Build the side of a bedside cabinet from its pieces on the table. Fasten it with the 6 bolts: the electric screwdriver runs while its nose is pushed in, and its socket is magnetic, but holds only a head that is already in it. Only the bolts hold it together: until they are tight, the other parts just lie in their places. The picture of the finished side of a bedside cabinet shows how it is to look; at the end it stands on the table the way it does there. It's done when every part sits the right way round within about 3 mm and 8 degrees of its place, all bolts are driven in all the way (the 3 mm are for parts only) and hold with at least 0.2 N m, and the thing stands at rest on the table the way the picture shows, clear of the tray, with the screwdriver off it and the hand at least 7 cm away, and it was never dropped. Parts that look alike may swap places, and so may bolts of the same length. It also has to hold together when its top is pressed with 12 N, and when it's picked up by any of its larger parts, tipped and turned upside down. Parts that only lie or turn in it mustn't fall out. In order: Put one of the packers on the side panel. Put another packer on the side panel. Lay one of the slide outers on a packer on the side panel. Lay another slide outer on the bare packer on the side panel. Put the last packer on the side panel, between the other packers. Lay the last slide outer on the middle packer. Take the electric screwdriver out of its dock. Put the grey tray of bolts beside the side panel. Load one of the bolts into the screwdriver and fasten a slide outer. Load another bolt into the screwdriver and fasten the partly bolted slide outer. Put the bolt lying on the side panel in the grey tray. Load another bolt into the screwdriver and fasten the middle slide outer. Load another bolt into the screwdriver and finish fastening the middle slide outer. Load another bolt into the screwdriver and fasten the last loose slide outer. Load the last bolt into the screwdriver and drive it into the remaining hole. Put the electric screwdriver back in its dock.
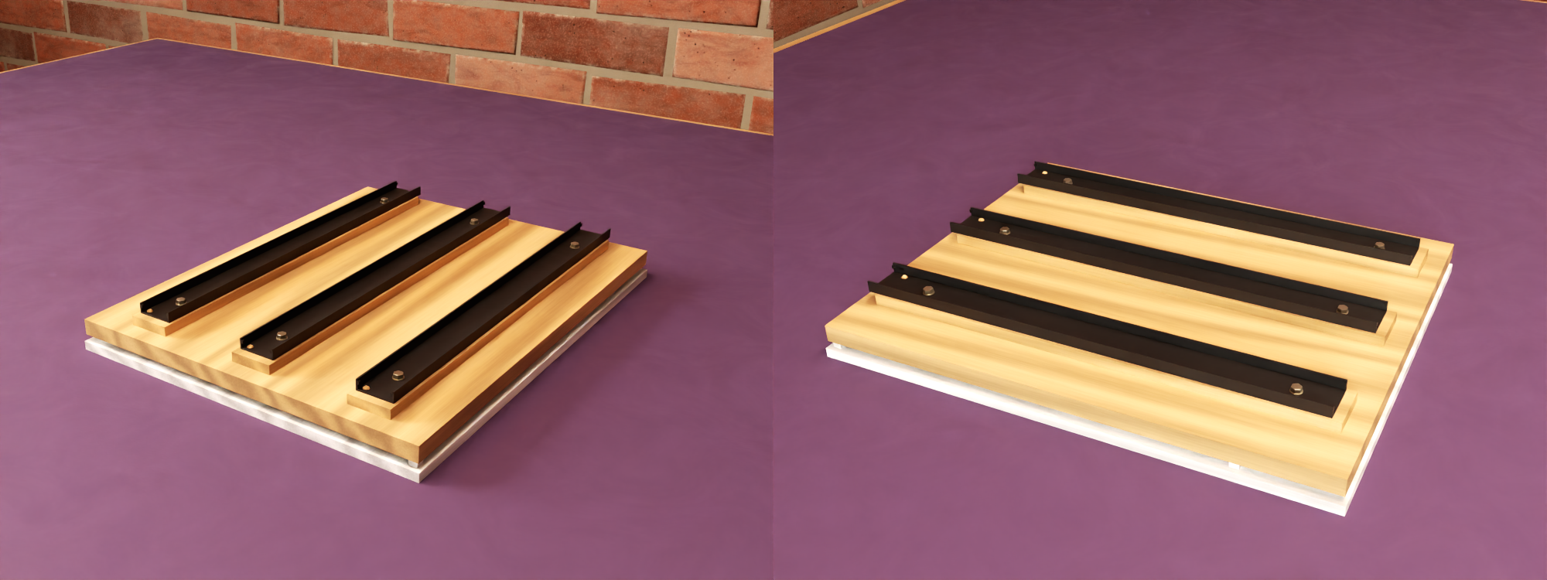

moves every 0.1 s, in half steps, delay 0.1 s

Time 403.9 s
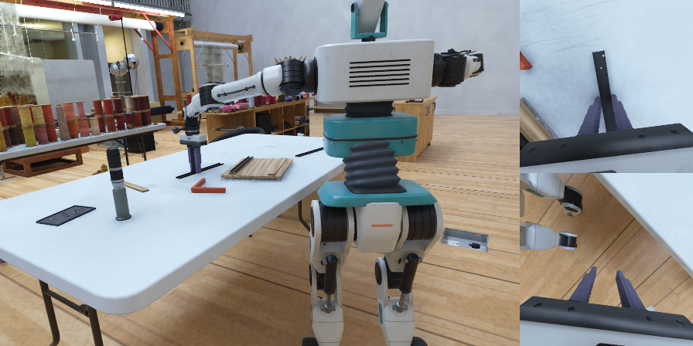C515 R627574621498600499498501600046e697494593 L424597637498600500419499559024e458510572

L503468502
L509460501500508500500
L521456501500518500500
L539460500498534499500
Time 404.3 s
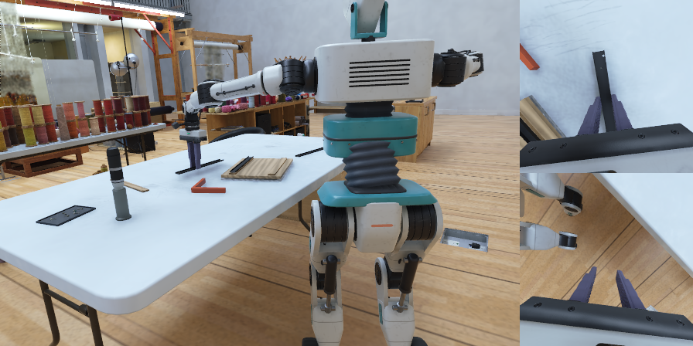C515 R627574621498600499498501600046e697494593 L425591637498600500421498561024e456508570

L557468502498550499500
L574474501498564499500
L583478501499572497500
L588480502499576497500
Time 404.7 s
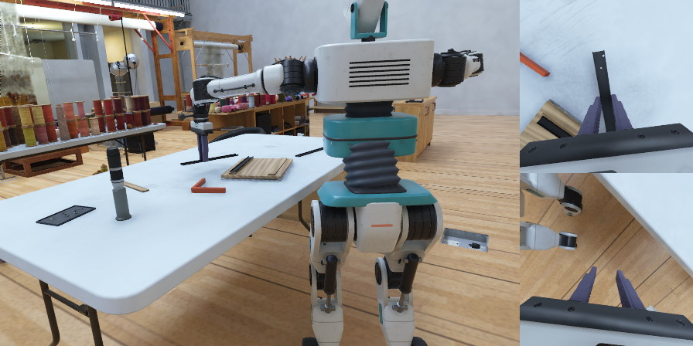C515 R627574621498600499498501600046e697494593 L437583637497600500448499585024e454504564

L589482500498578499500
L592482499498578499500
L591480501499578497500e500490504
L591478501499578497500
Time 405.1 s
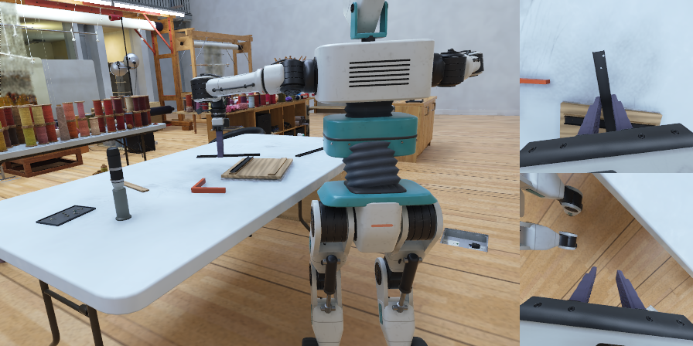C515 R627574621498600499498501600046e697494593 L457579636497600500505500600024e453503562

L588478502498578499500
L589482500498578499500
L589482500499578497500
L588482502499578497500
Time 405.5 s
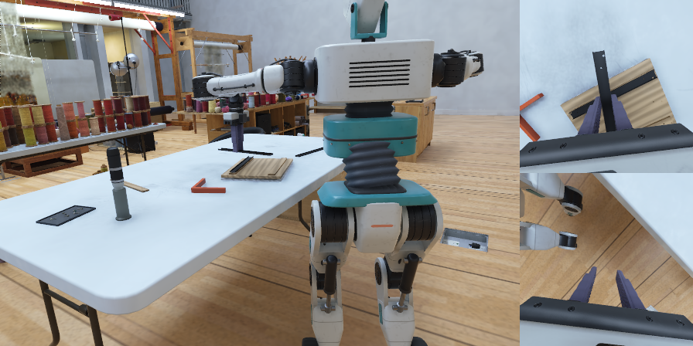C515 R627574621498600499498501600046e697494593 L476575636498600501562501579024e454502565

L588480504498578499500
L590480503498578499500
L588482502498576499500
L580488499499570497500
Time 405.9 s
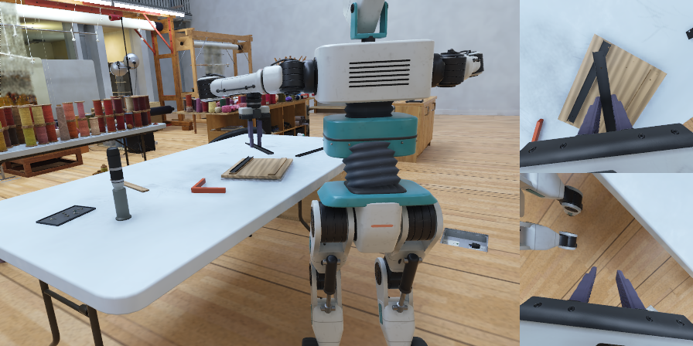C515 R627574621498600499498501600046e697494593 L495570636499600501596501529024e457504573

L570496500499562497500
L553506502501548498500
L537514501500530500500e514500520
L521518501498516499500
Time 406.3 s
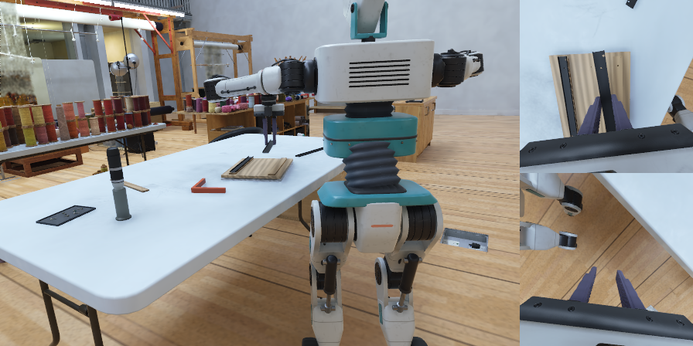C515 R627574621498600499498501600046e697494593 L510569637500600501598500482024e462505581

L506516501
L500512500
hold
hold
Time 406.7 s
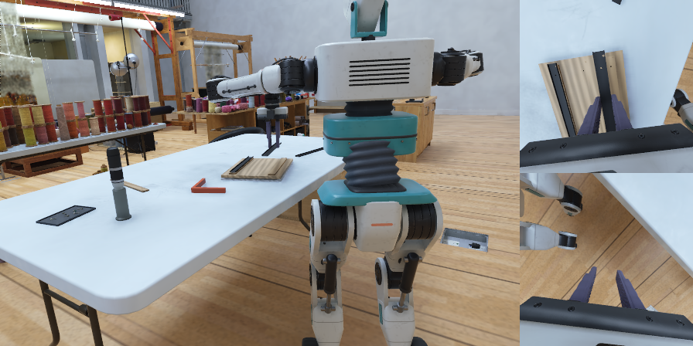C515 R627574621498600499498501600046e697494593 L513573637500600500597500475024e463505582

hold
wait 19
L501504498
L504510498
L509520496
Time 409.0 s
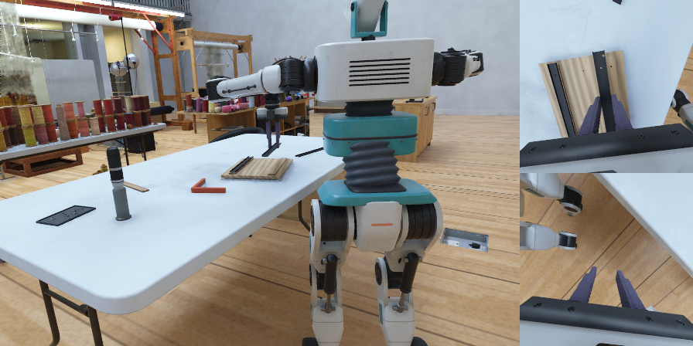C515 R627574621498600499498501600046e697493593 L513573637501600500597500475024e463506582

L514528497
L516536496
L516538496
L516538496
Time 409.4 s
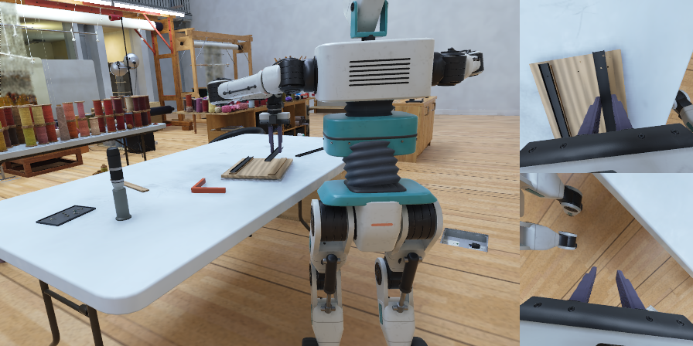C515 R627574621498600499498501600046e697493593 L516579636500600500597500475024e464508583

L515536495
L509528496
L505522499
L503516499
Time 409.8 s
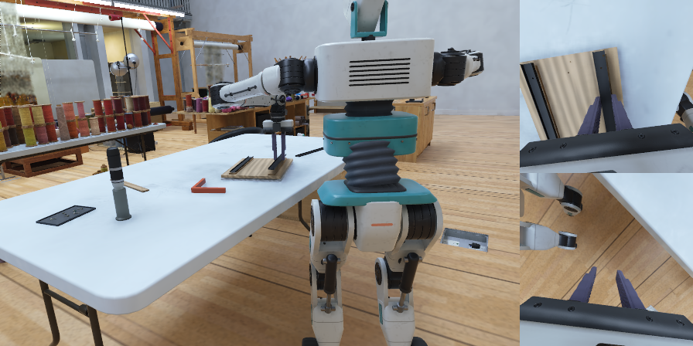C515 R627574621498600499498501600046e697493593 L519587635500600500597500475024e466511584

L501510498
L500504500
L499502502
L500502500
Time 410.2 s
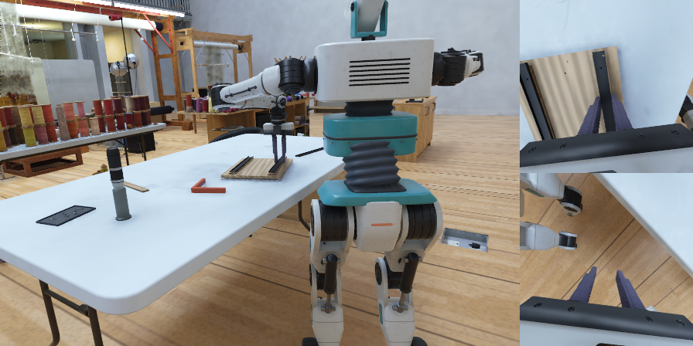C515 R627574621498600499498501600046e697493593 L519590635500600500597500475024e466512585

hold
L501502498
L501500498500502500500
L500500500
